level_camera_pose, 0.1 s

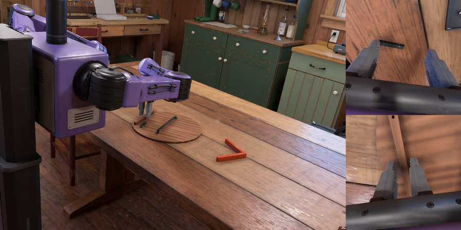R -55 604 1435, 0 100 0, 92 0 -40, 24. L -298 573 1507, 0 100 -1, 96 0 29, 75. Base. Camera 639, 5 38 92, 99 -12 0
R486651609500600500592500460024 L426643627500600499596500529075 B500500500

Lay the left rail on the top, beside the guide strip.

R486643609500600500592500460024 L422649622500600499596500528075
